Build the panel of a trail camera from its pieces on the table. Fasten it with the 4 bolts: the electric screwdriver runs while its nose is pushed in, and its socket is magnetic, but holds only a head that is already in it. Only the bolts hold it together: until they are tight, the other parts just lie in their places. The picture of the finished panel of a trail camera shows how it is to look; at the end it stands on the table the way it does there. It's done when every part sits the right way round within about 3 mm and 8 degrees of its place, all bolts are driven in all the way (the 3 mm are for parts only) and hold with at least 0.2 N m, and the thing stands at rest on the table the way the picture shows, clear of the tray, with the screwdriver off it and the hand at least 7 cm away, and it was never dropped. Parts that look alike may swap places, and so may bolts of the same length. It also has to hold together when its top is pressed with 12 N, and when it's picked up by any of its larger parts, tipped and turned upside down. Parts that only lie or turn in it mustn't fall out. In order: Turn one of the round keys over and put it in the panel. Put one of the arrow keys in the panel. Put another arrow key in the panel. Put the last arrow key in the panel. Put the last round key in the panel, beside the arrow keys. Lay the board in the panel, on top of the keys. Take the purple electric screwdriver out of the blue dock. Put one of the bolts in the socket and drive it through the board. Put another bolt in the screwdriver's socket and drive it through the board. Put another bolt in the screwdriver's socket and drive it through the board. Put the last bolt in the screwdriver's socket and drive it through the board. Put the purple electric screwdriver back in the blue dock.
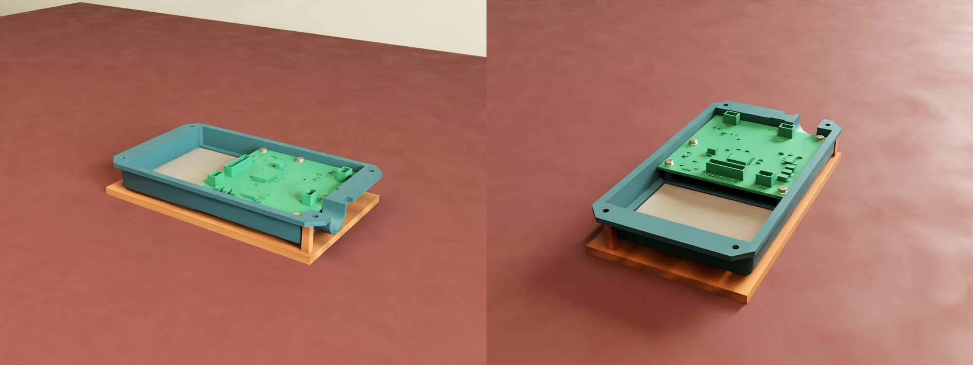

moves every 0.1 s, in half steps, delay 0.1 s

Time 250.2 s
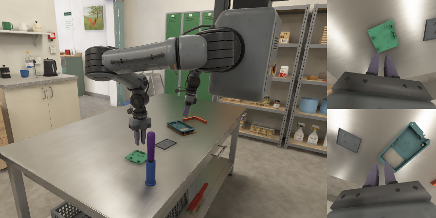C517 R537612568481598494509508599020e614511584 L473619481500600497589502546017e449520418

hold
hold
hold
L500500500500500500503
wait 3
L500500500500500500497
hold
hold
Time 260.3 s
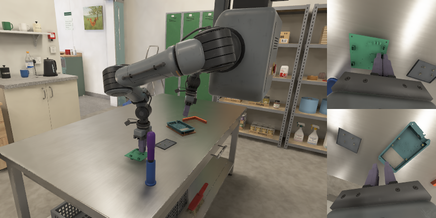C517 R537612568481598494509508599020e614511584 L474637498498600500550502587006e458535432

L500464500
L501474502
L500484500
L500492500
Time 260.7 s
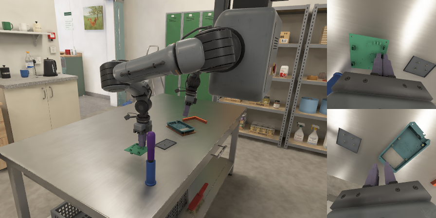C517 R537612568481598494509508599020e614511584 L474630498498600499550502587006e456531431

hold
L500500500
hold
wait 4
B501493495
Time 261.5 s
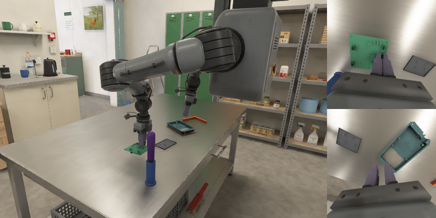C517 R537612568481598494509508599020e614511584 L474629498498600499550502587006e456531431

B502482485
B504469475
B505457466
B505448459
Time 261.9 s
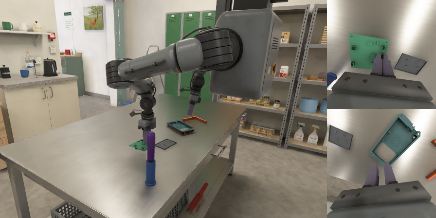C517 R547612578480598495514508599020e623511589 L481629511498600500555502584006e459531443

B505443454
B506440452
B506439451
B506441453
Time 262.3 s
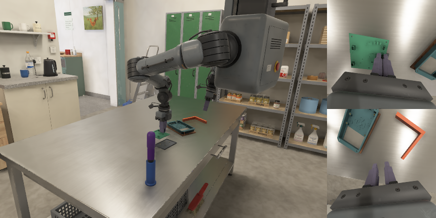C517 R580612603480598498528508596020e655511603 L504629547498600500566502575006e471531480

B505447457
B505454463
B504464472
B503476481
